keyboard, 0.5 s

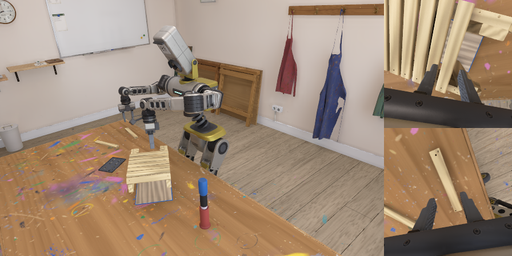R -499 755 1834, 0 100 0, 91 0 42, 46. L -241 657 1238, 2 97 -23, -16 23 96, 39. Base. Camera 868, -3 42 91, 100 6 0

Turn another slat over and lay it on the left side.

R> r20 s1 e42 L> a31 r58 w24 i32 q12 j7 z6
